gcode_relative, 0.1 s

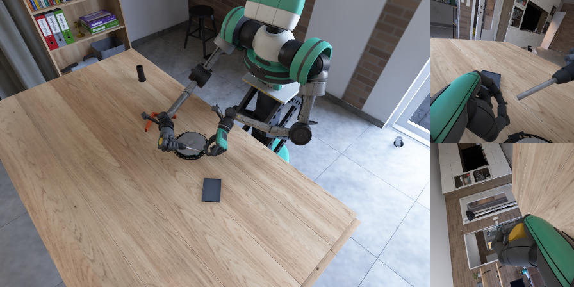R 666 25 985, 3 77 64, 76 40 -51, 0, tips 35 64 103, 20 38 68, 5 36 67, -9 33 63, -22 32 60. L 523 56 818, 78 -24 -58, -40 -90 -17, 0, tips 18 -41 105, 20 -54 107, 7 -45 63, -10 -43 56, -22 -42 51. Base. Camera 1036 639 1774, -46 -47 -75, -72 69 1

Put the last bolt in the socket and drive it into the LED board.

T2 G91 G1 X0.5 Y-0.2 Z1.0 A-2.7 B0.9 C-1.5 S0.0
